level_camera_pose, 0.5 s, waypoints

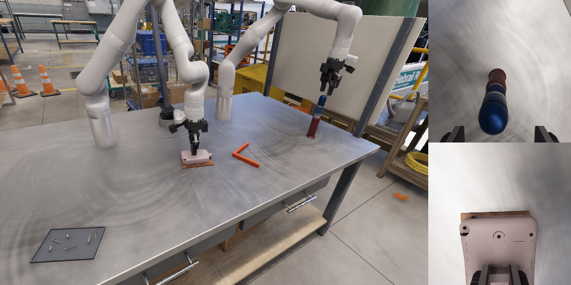R -58 487 754, 0 100 0, -23 0 97, 17. L 559 289 1027, 0 100 0, 3 0 -100, 63. Camera 554, 3 52 86, 100 -6 0
R486622439500600500477500597017 L640572507500600500503500400063

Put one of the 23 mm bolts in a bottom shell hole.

R486622439500600500477500597032
